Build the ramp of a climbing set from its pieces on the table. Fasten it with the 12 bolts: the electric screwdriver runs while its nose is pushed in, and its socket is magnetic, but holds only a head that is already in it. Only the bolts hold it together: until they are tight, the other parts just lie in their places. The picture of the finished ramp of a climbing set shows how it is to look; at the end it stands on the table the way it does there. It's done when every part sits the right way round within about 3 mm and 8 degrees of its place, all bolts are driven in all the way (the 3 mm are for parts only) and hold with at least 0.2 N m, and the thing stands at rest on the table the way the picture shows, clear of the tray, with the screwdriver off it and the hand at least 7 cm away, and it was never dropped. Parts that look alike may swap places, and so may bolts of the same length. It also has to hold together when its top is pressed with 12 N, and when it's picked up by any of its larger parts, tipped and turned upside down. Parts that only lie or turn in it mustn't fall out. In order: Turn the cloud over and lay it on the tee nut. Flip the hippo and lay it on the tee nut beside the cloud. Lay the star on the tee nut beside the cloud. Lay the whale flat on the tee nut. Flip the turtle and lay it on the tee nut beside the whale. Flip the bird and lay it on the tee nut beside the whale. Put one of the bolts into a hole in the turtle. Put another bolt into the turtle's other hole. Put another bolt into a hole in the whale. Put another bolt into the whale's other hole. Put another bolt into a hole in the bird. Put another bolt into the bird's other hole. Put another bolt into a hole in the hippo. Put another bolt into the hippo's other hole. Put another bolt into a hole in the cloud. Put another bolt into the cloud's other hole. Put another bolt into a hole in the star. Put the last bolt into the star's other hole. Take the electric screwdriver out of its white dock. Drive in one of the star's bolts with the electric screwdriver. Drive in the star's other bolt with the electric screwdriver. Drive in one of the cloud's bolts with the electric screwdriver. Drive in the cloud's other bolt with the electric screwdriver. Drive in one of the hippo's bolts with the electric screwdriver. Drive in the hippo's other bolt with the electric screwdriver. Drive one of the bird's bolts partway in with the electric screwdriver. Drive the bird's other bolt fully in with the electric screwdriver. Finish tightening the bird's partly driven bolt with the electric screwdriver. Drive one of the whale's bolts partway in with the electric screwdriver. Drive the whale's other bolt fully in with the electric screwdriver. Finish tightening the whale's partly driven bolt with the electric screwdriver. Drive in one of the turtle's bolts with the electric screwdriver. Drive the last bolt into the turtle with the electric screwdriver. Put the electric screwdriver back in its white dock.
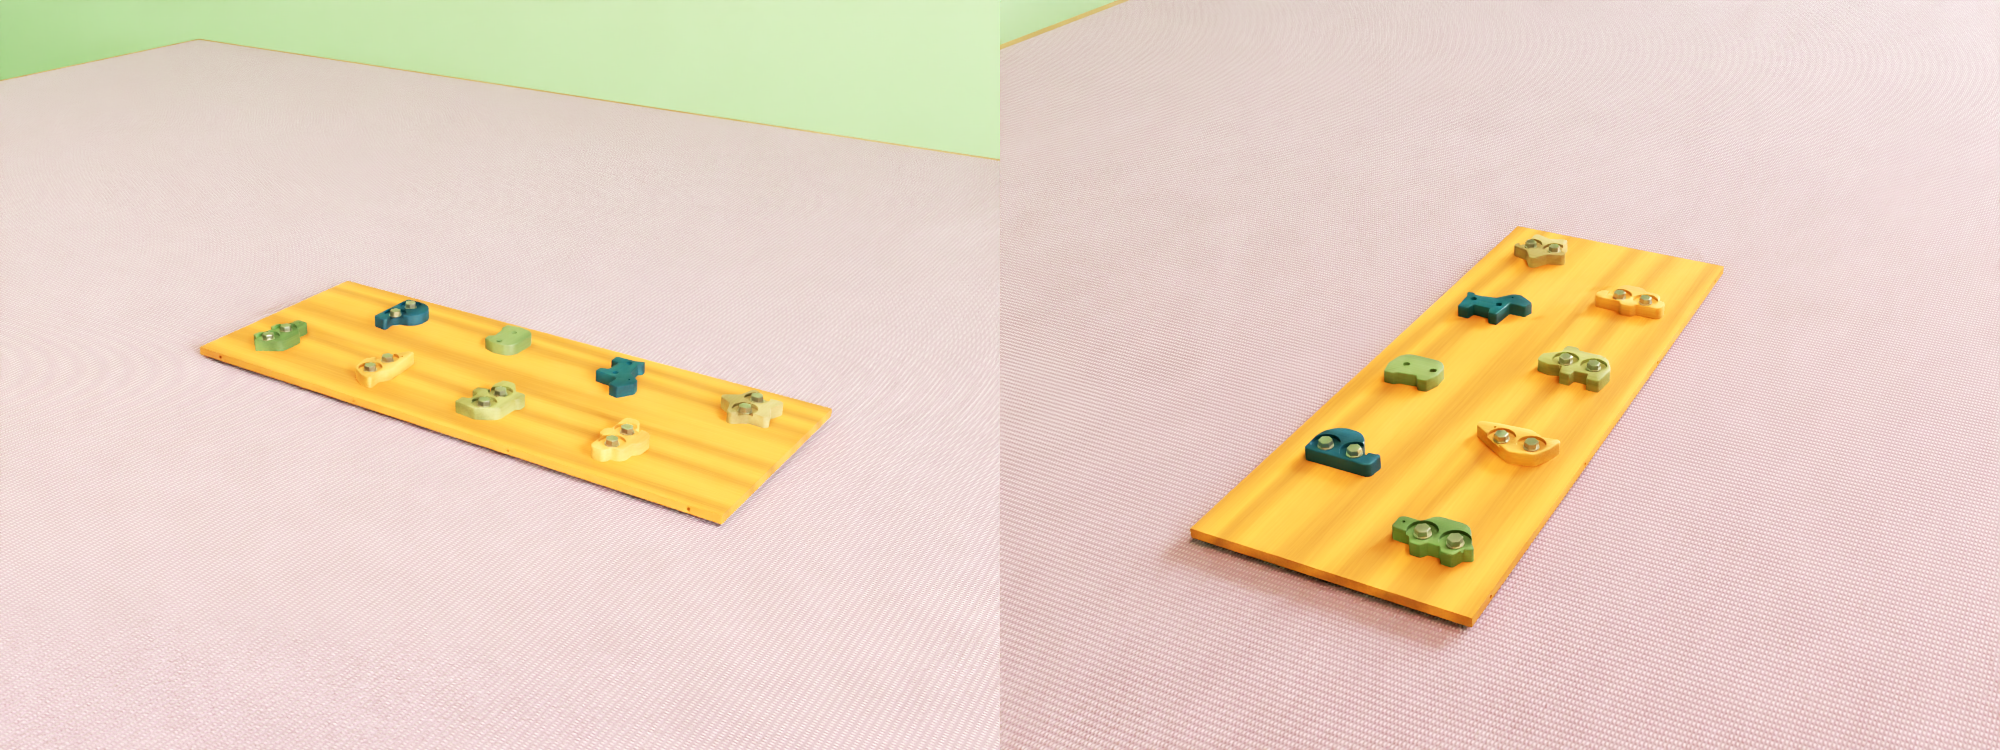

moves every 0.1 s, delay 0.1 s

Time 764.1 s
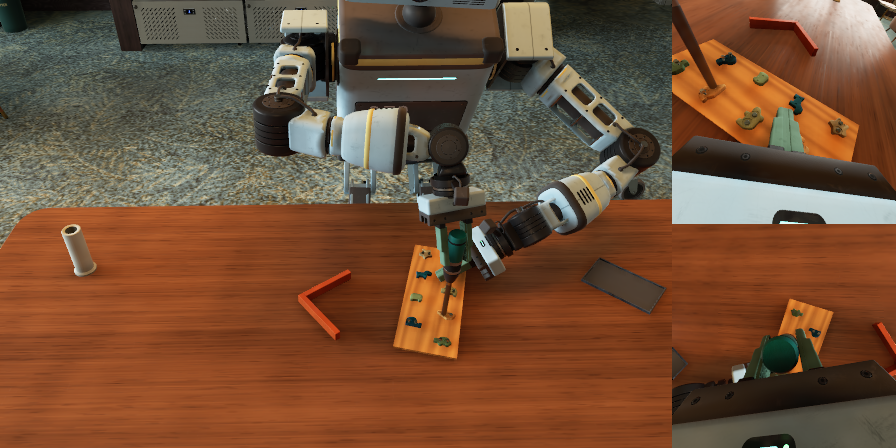C538 R552682448512591460404500472033e470632488 L551720478415550483481501598000e661674528

R500505499
R500504499
R500502499
R500499499
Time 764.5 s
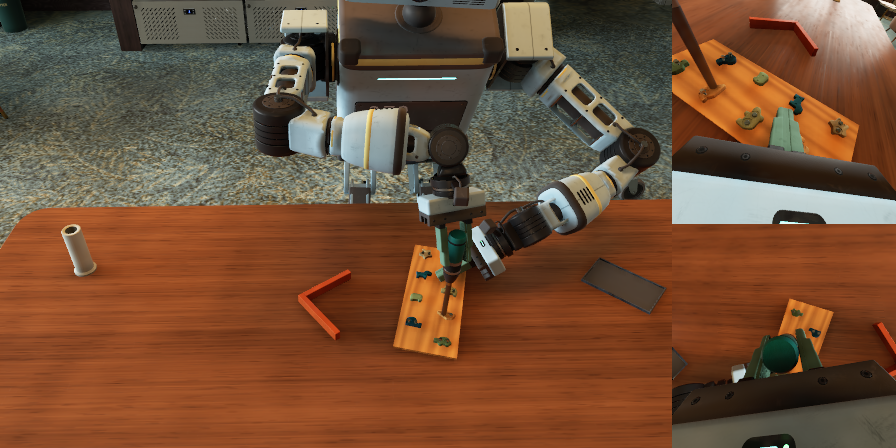C538 R552682448512591460404500472033e470632488 L551720478415550483481501598000e661674528

R500495499
R502492499
R504487499
R506489499
